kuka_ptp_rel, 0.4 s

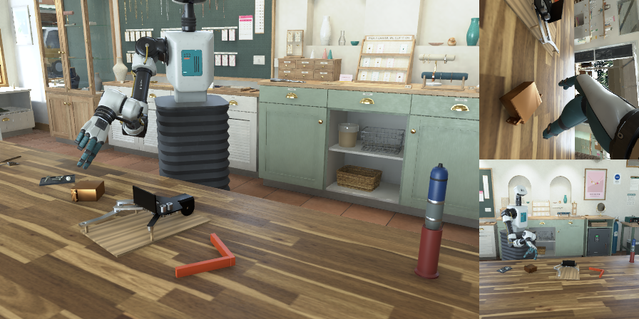R joints 28 12 92 -14 -72 -18, 580 -403 123, 8 -58 -81, 100 9 3, 96, tips 15 -13 123, 24 106 124, 6 106 125, -10 40 66, -21 39 60. Torso joints 308. Base. Camera 1915 -212 474, -94 21 -27, 22 98 0

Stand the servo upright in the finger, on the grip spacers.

PTP_REL {A1 5.54, A2 -11.83, A3 -13.69, A4 -26.74, A5 -0.40, A6 12.92}
